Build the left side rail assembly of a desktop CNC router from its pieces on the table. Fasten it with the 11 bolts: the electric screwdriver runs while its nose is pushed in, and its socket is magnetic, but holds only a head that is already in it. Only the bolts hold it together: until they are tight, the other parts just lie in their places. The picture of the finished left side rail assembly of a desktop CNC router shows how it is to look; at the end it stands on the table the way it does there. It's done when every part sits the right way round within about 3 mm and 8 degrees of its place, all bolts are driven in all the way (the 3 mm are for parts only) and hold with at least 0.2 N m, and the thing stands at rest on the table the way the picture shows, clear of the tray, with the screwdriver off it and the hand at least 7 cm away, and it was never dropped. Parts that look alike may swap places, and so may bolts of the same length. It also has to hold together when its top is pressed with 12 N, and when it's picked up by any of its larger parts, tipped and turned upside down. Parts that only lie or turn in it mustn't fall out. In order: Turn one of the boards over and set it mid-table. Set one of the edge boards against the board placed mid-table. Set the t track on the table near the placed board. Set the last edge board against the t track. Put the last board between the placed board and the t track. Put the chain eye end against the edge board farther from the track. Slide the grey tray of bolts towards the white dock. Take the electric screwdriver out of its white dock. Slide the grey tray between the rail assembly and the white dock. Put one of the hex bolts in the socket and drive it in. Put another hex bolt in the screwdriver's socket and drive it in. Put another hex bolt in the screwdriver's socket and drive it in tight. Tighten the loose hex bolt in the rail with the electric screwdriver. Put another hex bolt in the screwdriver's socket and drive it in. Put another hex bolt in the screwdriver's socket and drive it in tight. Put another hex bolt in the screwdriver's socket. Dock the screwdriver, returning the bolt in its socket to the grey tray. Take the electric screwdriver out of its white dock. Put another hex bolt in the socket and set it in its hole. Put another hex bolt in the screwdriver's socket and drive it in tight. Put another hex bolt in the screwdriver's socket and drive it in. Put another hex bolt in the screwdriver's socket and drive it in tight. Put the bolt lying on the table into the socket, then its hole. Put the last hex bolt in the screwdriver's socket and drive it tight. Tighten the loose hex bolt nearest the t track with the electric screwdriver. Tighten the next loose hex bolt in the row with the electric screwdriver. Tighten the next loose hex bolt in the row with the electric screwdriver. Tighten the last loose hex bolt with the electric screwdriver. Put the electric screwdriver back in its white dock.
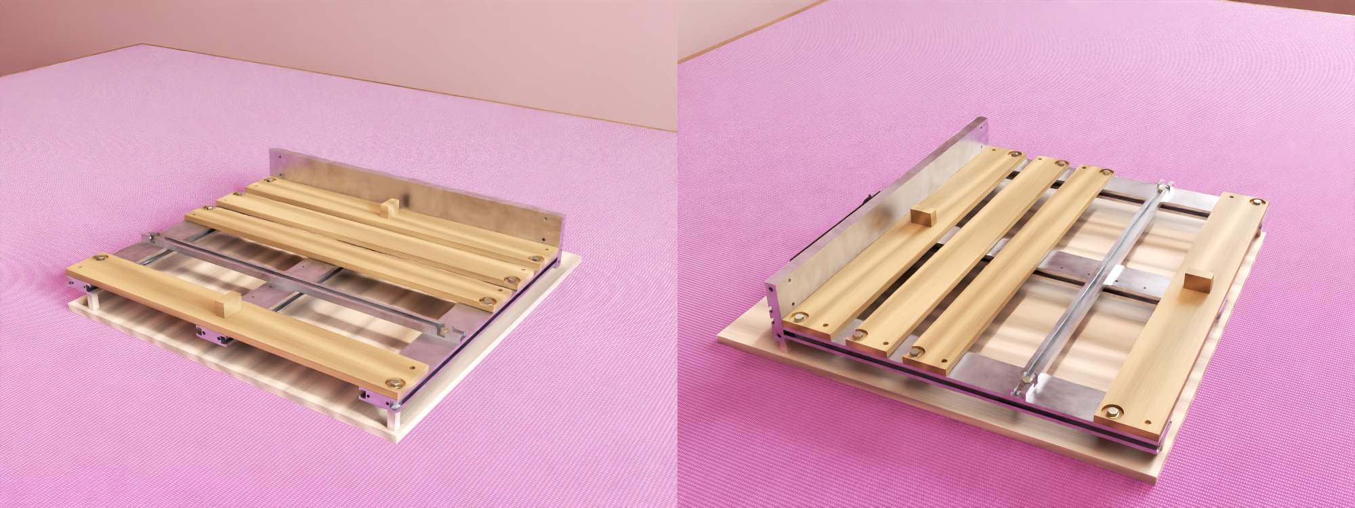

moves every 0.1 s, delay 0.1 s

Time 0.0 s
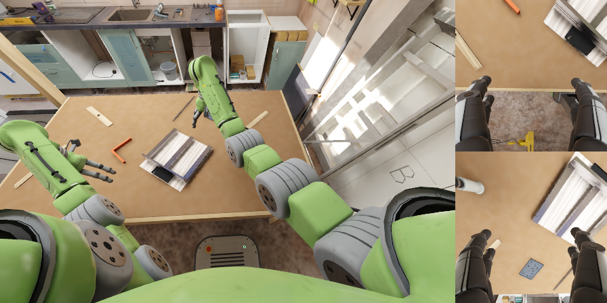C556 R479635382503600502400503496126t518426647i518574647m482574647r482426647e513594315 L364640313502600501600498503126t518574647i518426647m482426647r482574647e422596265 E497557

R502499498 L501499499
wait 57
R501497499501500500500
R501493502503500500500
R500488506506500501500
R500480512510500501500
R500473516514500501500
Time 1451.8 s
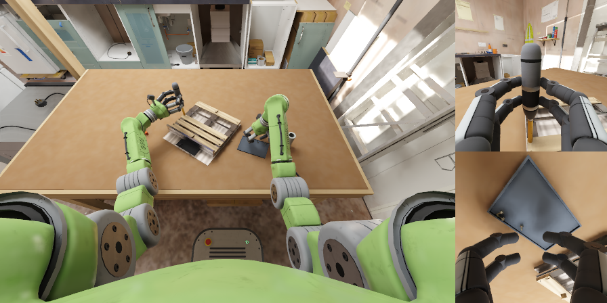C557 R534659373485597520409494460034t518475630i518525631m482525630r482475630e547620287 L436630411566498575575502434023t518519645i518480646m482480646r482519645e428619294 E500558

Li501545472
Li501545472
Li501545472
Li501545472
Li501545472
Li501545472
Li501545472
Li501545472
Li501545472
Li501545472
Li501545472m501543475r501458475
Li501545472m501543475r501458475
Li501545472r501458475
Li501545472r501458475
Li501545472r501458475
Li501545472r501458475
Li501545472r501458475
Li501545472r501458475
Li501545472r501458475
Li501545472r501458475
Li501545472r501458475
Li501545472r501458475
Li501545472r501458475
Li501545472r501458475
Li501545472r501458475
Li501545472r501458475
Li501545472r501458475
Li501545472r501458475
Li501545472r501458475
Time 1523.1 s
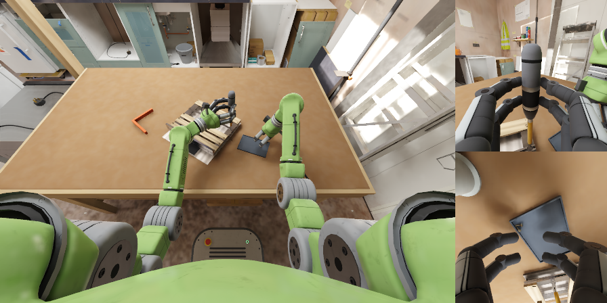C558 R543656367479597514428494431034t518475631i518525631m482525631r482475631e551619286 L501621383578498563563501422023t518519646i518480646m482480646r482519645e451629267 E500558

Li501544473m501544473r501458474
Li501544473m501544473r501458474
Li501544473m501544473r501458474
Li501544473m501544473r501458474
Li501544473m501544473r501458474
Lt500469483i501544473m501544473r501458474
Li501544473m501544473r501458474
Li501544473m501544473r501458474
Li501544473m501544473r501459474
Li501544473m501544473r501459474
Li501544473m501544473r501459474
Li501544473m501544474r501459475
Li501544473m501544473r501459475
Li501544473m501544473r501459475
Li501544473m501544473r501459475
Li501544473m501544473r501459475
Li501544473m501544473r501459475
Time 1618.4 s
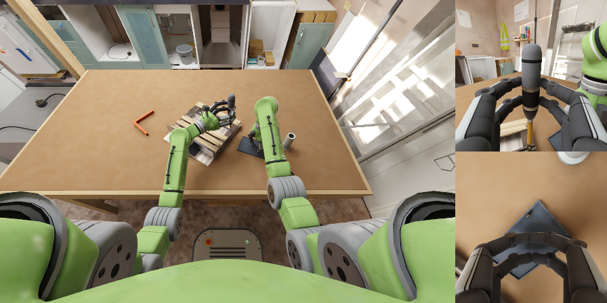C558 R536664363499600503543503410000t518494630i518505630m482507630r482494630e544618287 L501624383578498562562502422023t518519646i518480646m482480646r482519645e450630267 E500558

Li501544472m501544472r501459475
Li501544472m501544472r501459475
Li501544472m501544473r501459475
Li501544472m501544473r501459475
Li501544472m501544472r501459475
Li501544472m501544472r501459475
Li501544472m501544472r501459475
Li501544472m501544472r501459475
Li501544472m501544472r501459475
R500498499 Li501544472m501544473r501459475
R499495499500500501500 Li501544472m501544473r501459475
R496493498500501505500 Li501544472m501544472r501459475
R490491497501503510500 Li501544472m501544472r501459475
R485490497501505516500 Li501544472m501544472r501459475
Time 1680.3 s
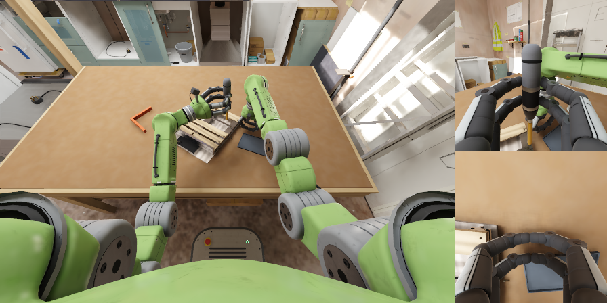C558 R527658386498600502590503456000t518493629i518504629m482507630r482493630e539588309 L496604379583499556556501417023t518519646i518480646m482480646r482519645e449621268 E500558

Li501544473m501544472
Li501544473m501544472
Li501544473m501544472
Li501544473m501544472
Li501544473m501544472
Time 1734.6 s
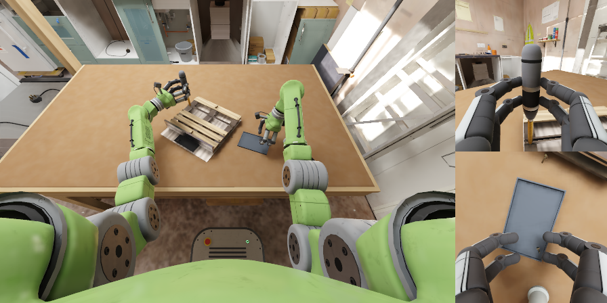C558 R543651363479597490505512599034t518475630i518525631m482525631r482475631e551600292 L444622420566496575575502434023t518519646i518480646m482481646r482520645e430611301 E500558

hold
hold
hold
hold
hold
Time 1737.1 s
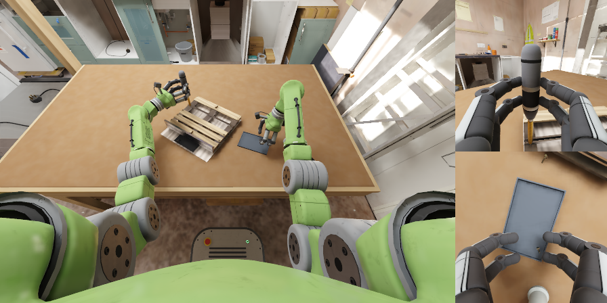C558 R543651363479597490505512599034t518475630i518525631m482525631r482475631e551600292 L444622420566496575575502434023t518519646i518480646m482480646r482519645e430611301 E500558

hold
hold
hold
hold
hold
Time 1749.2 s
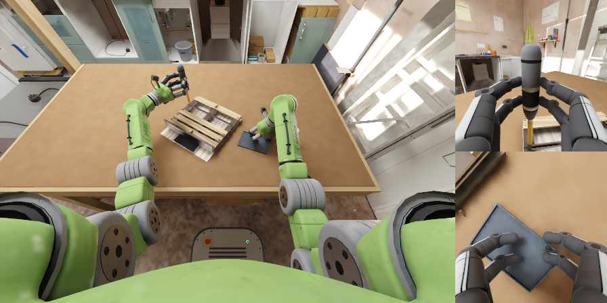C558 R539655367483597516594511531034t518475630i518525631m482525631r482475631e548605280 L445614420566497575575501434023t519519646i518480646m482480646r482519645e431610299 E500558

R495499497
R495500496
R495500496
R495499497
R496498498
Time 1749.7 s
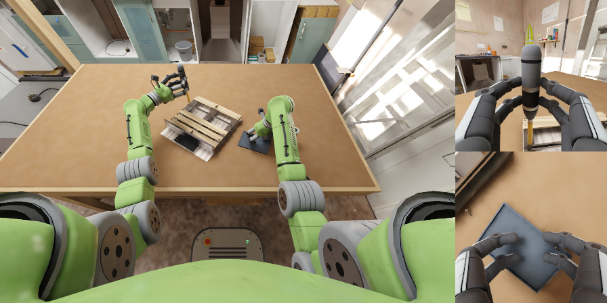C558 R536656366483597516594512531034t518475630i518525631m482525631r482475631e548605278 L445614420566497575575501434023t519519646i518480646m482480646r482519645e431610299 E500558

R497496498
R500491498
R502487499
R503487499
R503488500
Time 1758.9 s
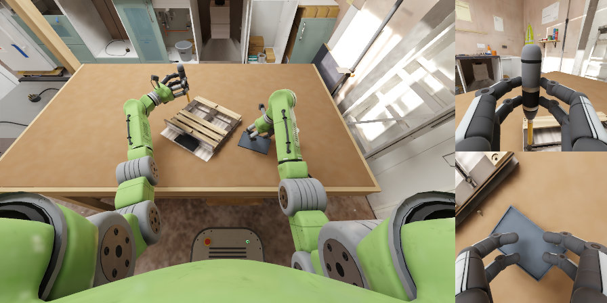C558 R536649366483597516594512531034t518475630i518525631m482525631r482475631e547602279 L445614420566497575575501434023t518519646i518480646m482480646r482519645e431610299 E500558

Li501544473m501544473r501458475
Li501544473m501544472
Li501544473m501544472
Li501544473m501544472
Li501544473m501544472
Li501544473m501544472
Li501544473m501544473r501458475
Li501544473m501544473r501458475
Li501544473m501544472r501459475
Li501544473m501544472r501459475
Li501544473m501544472r501458475
Li501544473m501544472r501458475
Li501544473m501544472r501458475
Li501544473m501544472r501459475
Li501544473m501544472r501459475
Li501544473m501544472r501458475
Li501544473m501544472r501458475
Li501544473m501544472r501459475
Li501544473m501544472r501459475
Li501544473m501544472r501459475
Li501544473m501544472r501458475
Li501544473m501544472r501459475
Li501544473m501544472r501459475
Li501544473m501544472r501459475
Li501544473m501544472r501459475
R500497499 Li501544473m501544472r501459475
R500495500500499500500t500502501i500498500m500498500r500502500 Li501544473m501544472r501459475
R498493500501493499500t500502500i500497499m500497499r500503499 Li501544473m501544472r501459475
R497493500501485497500t500503499i500495498m500495498r500505498 Li501544473m501544472r501459475
R494495499502473494500m500495498e497503509 Li501544473m501544472r501459475
R492499499503463493500t500502499i500497499r500503499 Li501544473m501544472r501459475e500499502
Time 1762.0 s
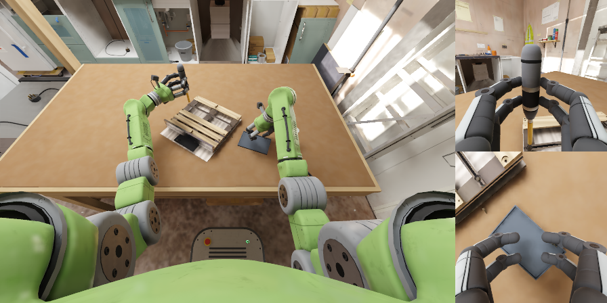C558 R535647366483597515590509542030t518477630i518522630m482522630r482477630e547601280 L445614420566497575575501434023t518519646i518480646m482480646r482519645e431610299 E500558

R491501499503458492500t500499501i500502501m500502501r500498501 Li501544473m501544472r501459475
R490500500503456492500t500499501 Li501544473m501544472r501459475
R489501500503455492500 Li501544473m501544472r501459475
R490501500503454493500i500501501r500499501 Li501544473m501544472r501459475
R490501500502454494500e494505512 Li501544473m501544472r501459475
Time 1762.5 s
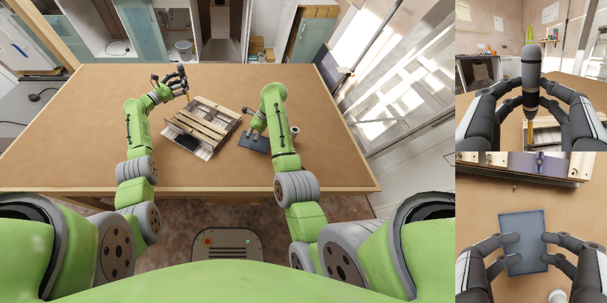C558 R530647366489599509536495593029t518477630i518522630m482522630r482477630e544602284 L445613420566497575575501434023t518519646i518480646m482480646r482519645e431609299 E500558

R489501500502454494500 Li501544473m501544472r501459475e500499502
R488500500502454494500 Li501544473m501544472r501459475
R488499501502454494500 Li501544473m501544472r501459475
R489501500501454495500 Li501544473m501544472r501459475
R490501500501454495500 Li501544473m501544472r501459475
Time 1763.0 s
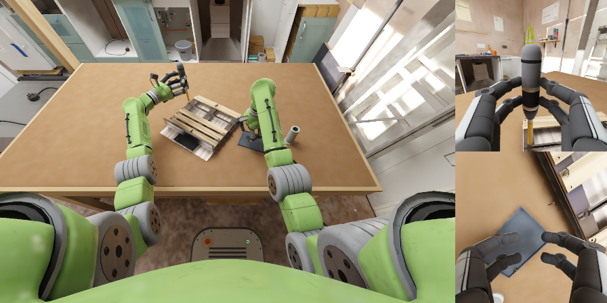C558 R524646368495600505451493587030t518477630i518523631m482523630r482477631e541603289 L445612420566497575575501434023t518519646i518480646m482480646r482519645e431608299 E500558

R490501500501453496500 Li501544473m501544472r501459475
R489500500500453496500 Li501544473m501544472r501459475
R489498500500454496500 Li501544473m501544472r501459475
R489497499500454497500e491504510 Li501544473m501544472r501459475
R489497500500454497500 Li501544473m501544472r501459475e500499502
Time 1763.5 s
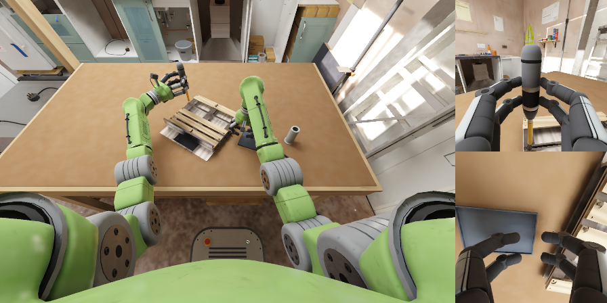C558 R518647369500600503401499517030t518477630i518523631m482523630r482477631e537604294 L445612420566497575575501434023t518519646i518480646m482480646r482519645e431608299 E500558

R489498500499454497500 Li501544473m501544472r501459475
R490497500499454498500 Li501544473m501544472r501459475
R491499499498454498500e492495507 Li501544473m501544472r501459475
R492500499499460498500 Li501544473m501544472r501459475
R494502499499468498500 Li501544473m501544472r501459475
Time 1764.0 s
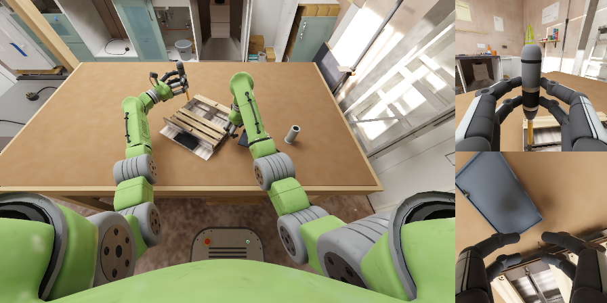C558 R511645370502600502424503435030t518477630i518523631m482523630r482477631e532603298 L445611420566497575575501434023t518519646i518480646m482480646r482519645e431607299 E500558

R496505498499479499500 Li501544473m501544472r501459475
R498505499500490500500 Li501544473m501544472r501459475
Li501544473m501544472r501459475
R501501498 Li501544473m501544472r501459475
R502499498500500500500 Li501544473m501544472r501459475
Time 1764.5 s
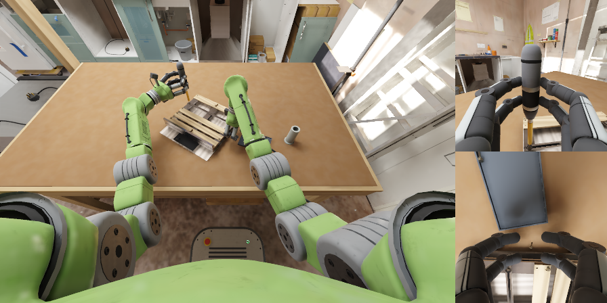C558 R509648370503600501450503413030t518477630i518523631m482523630r482477631e530605299 L445612420566497575575501434023t518519646i518480646m482480646r482519645e431607299 E500558

Li501544473m501544472r501459475
R501499499 Li501544473m501544472r501459475
Li501544473m501544472r501459475
Li501544473m501544472r501459475
Li501544473m501544472r501459475
Li501544473m501544472r501459475
Li501544473m501544472r501459475
Li501544473m501544472r501459475
Li501544473m501544472r501459475
Li501544473m501544472r501459475
Li501544473m501544472r501459475
Li501544473m501544472r501459475
Li501544473m501544472r501459475
Li501544473m501544472r501459475
Li501544473m501544472r501459475
Li501544473m501544472r501459475
Li501544473m501544472r501459475
Li501544473m501544472r501459475
Li501544473m501544472r501459475
Li501544473m501544472r501459475
Li501544473m501544472r501459476
Li501544473m501544472r501459476
Li501544473m501544472r501459475
Li501544473m501544472r501459475
Lt500470485i501544473m501544472r501459476
Li501544473m501544472r501459476
Li501544473m501544472r501459476
Li501544473m501544472r501459475
Li501544473m501544472r501459475
Li501544473m501544472r501459475
Li501544473m501544472r501459476
Li501544473m501544472r501459476
Li501544473m501544472r501459476
Li501544473m501544472r501459475
Li501544473m501544472r501459475
Li501544473m501544472r501459476
Li501544473m501544472r501459476
Li501544473m501544472r501459476
Li501544473m501544472r501459476
Li501544473m501544472r501459476
Rt500505500i500496500m500496500r500504500 Li501544473m501544472r501459476
R501500499t500506500i500490500m500491500r500510500 Li501544473m501544472r501459476
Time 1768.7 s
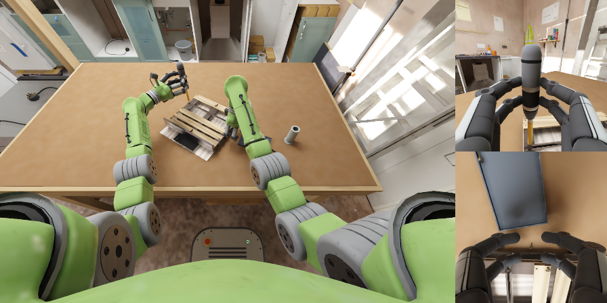C558 R509648369504600501450503413030t518477630i518523631m482523630r482477631e530605299 L445612420566497575575501434023t518519646i518480646m482480646r482519645e431607299 E500558

Ri500495500m500495500r500507500 Li501544473m501544472r501459476
R501501499t500503500i500495500m500495500r500505500 Li501544473m501544472r501459476
R501502499501499499500i500496500m500496500r500504500 Li501544473m501544472r501459476
R502503499t500502500 Li501544473m501544472r501459476
R501503499t500503500 Li501544473m501544472r501459476
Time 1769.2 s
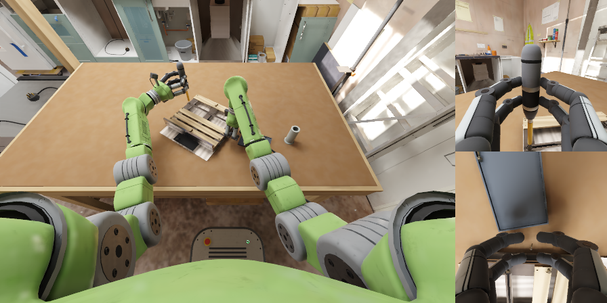C558 R509649370504600502450504413016t518483631i518515631m482515630r482485631e530606299 L445612420566497575575501434023t518519646i518480646m482480646r482519645e431607299 E500558

R501502499t500500499i500498499r500502499 Li501544473m501544472r501459476
R501501499t500502499i500495498m500496498r500505498 Li501544473m501544472r501459476
R502502498t500502499m500495498 Li501544473m501544472r501459476
R502502498500499499500 Li501544473m501544472r501459476
R501502498t500501501i500503501m500502501r500497501 Li501544473m501544472r501459476
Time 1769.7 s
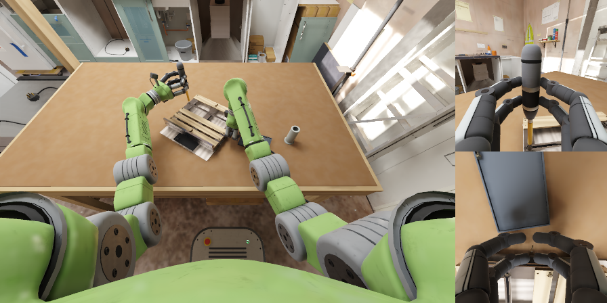C558 R509651370505600502451504413007t518486630i518509629m482510629r482491629e530607298 L445612420566497575575501434023t518519646i518480646m482480646r482519645e431607299 E500558

R500502499 Li501544473m501544472r501459476
R500502498501500500500 Li501544473m501544472r501459476
R501502498501499499500m500502501 Li501544473m501544472r501459476
R501502499 Li501544473m501544472r501459476
R500502500 Li501544473m501544472r501459476
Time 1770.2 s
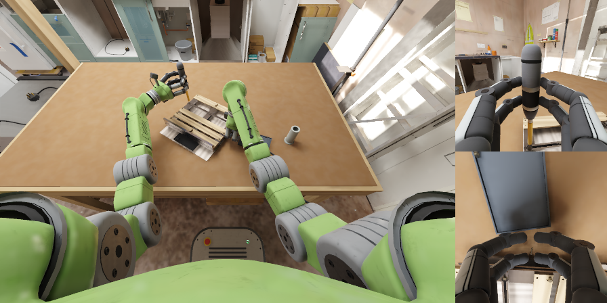C558 R509652369506600503452505412009t518487631i518512630m482512630r482488630e530608298 L445612420566497575575501434023t518519646i518480646m482480646r482519645e431607299 E500558

R500503499 Li501544473m501544472r501459476
R500504498 Li501544473m501544472r501459476
R501506498 Li501544473m501544472r501459476
R502507498 Li501544473m501544472r501459476
R502506498 Li501544473m501544472r501459476
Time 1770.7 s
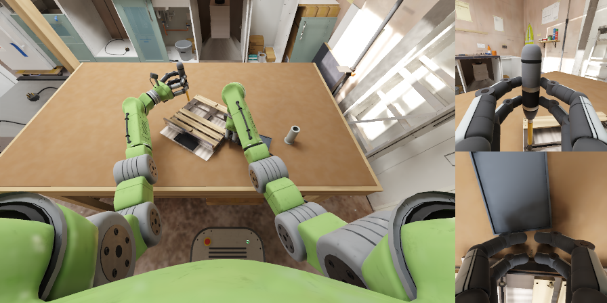C558 R509655370507600502452505412009t518487631i518512630m482512630r482488630e530609298 L445612420566497575575501434023t518519646i518480646m482480646r482519645e431607299 E500558

R501504498 Li501544473m501544472r501459476
R501504497t500500501 Li501544473m501544472r501459476
R501503497500500500500 Li501544473m501544472r501459476
Rt500499502 Li501544473m501544472r501459476
R501503498t500499503i500501501 Li501544473m501544472r501459476
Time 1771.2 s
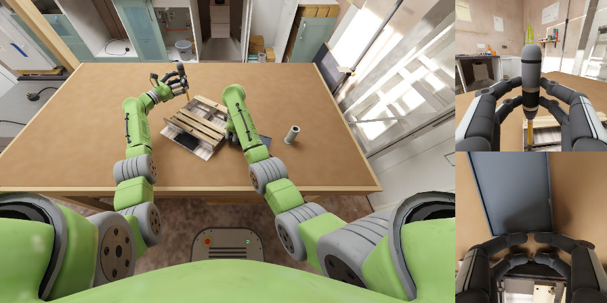C558 R509656370507600503453506412008t518488629i518512630m482512630r482488630e530610297 L445612420566497575575501434023t518519646i518480646m482480646r482519645e431607299 E500558

R501503498500500500500 Li501544473m501544472r501459476
Li501544473m501544472r501459476
Rt500498503 Li501544473m501544472r501459476
Rt500498504 Li501544473m501544472r501459476
Li501544473m501544472r501459476
R501502497t500497504 Li501544473m501544472r501459476
Rt500499503i500498500m500498500r500502500 Li501544473m501544472r501459476
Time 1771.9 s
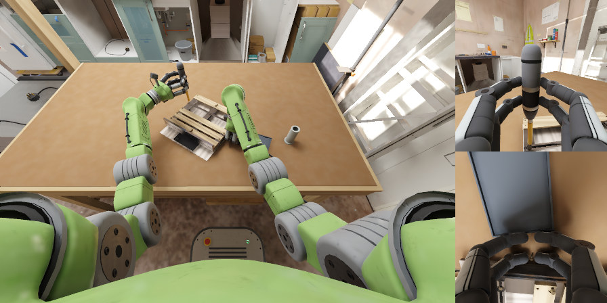C558 R509656370508600503453506412008t518489630i518513631m482512630r482488630e530610298 L445612420566497575575501434023t518519646i518480646m482480646r482519645e431607299 E500558

R501502497t500503501i500495500m500495500r500505500 Li501544473m501544472r501459476
Ri500495500 Li501544473m501544472r501459476
R501499498t500504500i500495499m500495500r500505500 Li501544473m501544472r501459476
R501500498t500503501i500494500m500495500r500505500 Li501544473m501544472r501459476
Rt500503500 Li501544473m501544472r501459476
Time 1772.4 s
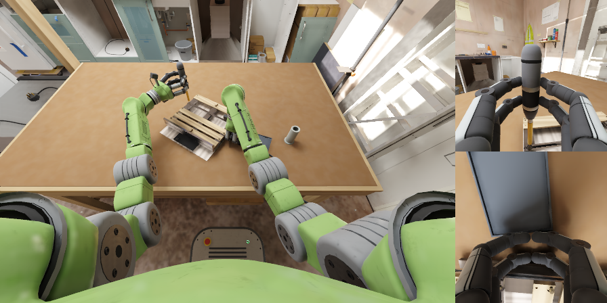C558 R509656369507600503453506412000t518493630i518508631m482507631r482493630e530610297 L445612420566497575575501434023t518519646i518480646m482480646r482519645e431607299 E500558

Rt500499500i500498499m500498499r500502499 Li501544473m501544472r501459476
Rt500500499i500498497m500497497r500503497 Li501544473m501544472r501459476
R502502499i500498497 Li501544473m501544472r501459476
R502501499m500497498 Li501544473m501544472r501459476
Li501544473m501544472r501459476
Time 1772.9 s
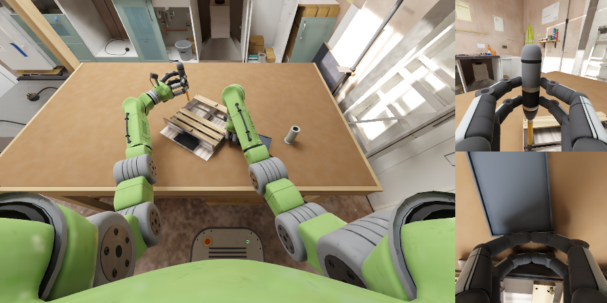C558 R509656369507600503453506412000t518493629i518507630m482507630r482493630e530610297 L445612420566497575575501434023t518519646i518480646m482480646r482519645e431607299 E500558

Li501544473m501544472r501459476
Li501544473m501544472r501459476
Li501544473m501544472r501459476
Li501544473m501544472r501459476
Re501490499 Li501544473m501544472r501459476
Li501544473m501544472r501459476e500499502
Re501497500 Li501544473m501544472r501459476
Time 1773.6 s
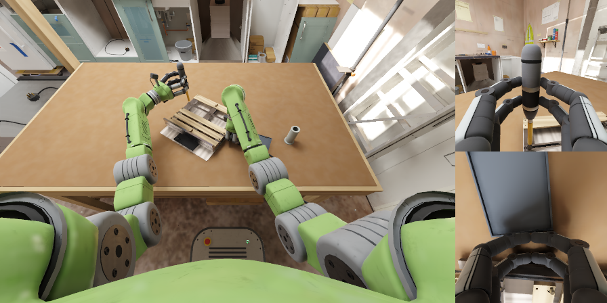C558 R509658369507600503453506412000t518493629i518507630m482507630r482493630e530610297 L445613420566497575575501434023t518519646i518480646m482480646r482519645e431607299 E500558

R501499498 Li501544473m501544472r501459476
R502497498 Li501544473m501544472r501459476
R502496498 Li501544473m501544472r501459476
Li501544473m501544472r501459476
R501501499r500503499 Li501544473m501544472r501459476
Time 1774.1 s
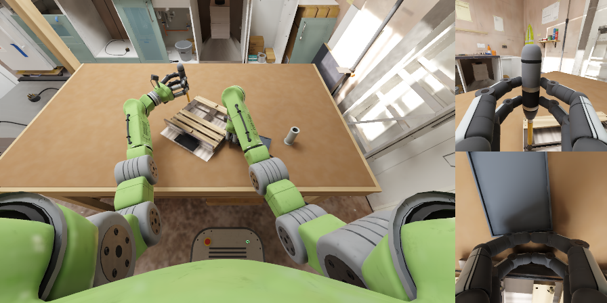C558 R510657369507600503453506412000t518493630i518507630m482507630r482493630e530609296 L445614420566497575575501434023t518519646i518480646m482480646r482519645e431608299 E500558

Li501544473m501544472r501459476
R500500499m500497499 Li501544473m501544472r501459476
R500497499 Li501544473m501544472r501459476
R500500499 Li501544473m501544472r501459476
R501500499t500502500i500496499m500495498r500504498 Li501544473m501544472r501459476
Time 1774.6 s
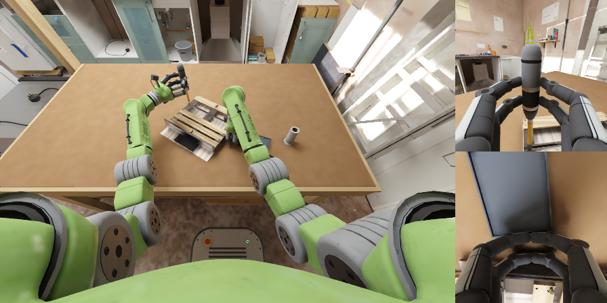C558 R509657369507600503453506412000t518493630i518506630m482506630r482494630e530609297 L445613420566497575575501434023t518519646i518480646m482480646r482519645e431608299 E500558

R501496499t500503499i500495498m500494497r500506497 Li501544473m501544472r501459476
R501492499 Li501544473m501544472r501459476
R500489499t500503498i500494496m500493496r500507496 Li501544473m501544472r501459476
R500489499t500504498i500493496r500507496 Li501544473m501544472r501459476
R500492499m500492496r500508496 Li501544473m501544472r501459476
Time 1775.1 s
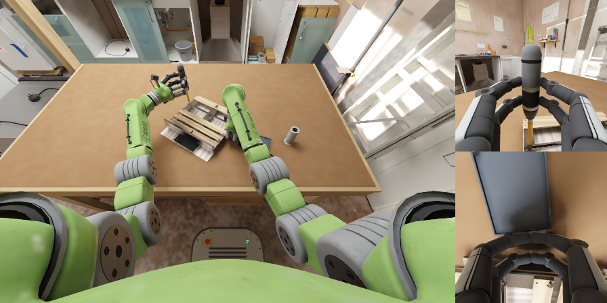C558 R509655369507600503453506412000t519494630i518506630m482506630r482494630e530608297 L445614420566497575575501434023t518519646i518480646m482480646r482519645e431608299 E500558

Rt500505497i500492495m500491495r500509495 Li501544473m501544472r501459476
Ri500491495m500490494r500510495 Li501544473m501544472r501459476
Rt500506497m500489494r500511494 Li501544473m501544472r501459476
Rt500506496i500490494m500489493r500511493 Li501544473m501544472r501459476
Rt500507496i500489493m500488492r500512493 Li501544473r501459476
Li501544473r501459476
Li501544473r501459476
Li501544473r501459476
Ri500488493 Li501544473r501459476
Li501544473r501459476
Li501544473r501459476
Li501544473r501459476
Li501544473r501459476
Li501544473r501459476
Li501544473r501459476
Li501544473r501459476
Li501544473r501459476
Li501544473r501459476
Li501544473r501459476
Li501544473r501459476
Li501544473r501459476
Li501544473r501459476
Li501544473r501459476
Li501544473r501459476
Li501544473r501459476
Li501544473r501459476
Li501544473r501459476
Li501544473r501459476
Li501544473r501459476
Li501544473m501544471r501459476
Li501544473m501544471r501459476
Li501544473r501459476
Li501544473m501544472r501459476
